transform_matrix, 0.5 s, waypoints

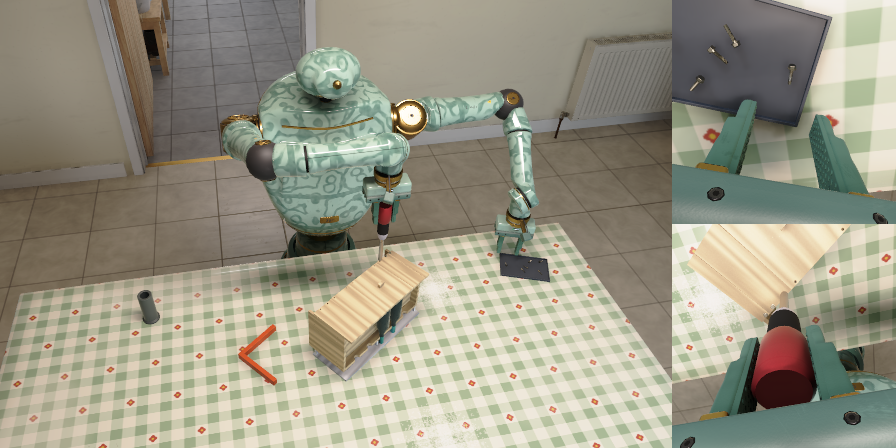R 412 94 337, 0 0 -100, 1 -100 0, 36. L 303 540 42, 0 -1 -100, -34 -94 1, 44. Base. Camera 1487 -243 1318, -73 14 -67, 18 98 1
right matrix: 1.000 0.009 0.001 0.412 0.009 -1.000 -0.002 0.094 0.001 0.002 -1.000 0.337; gripper: 0.036
left matrix: 0.941 -0.340 0.000 0.303 -0.340 -0.940 -0.006 0.540 0.002 0.006 -1.000 0.042; gripper: 0.044
base: 0.000 0.000 0.000

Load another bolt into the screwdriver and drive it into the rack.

right matrix: 1.000 0.009 0.005 0.409 0.009 -1.000 0.000 0.093 0.005 0.000 -1.000 0.336; gripper: 0.000
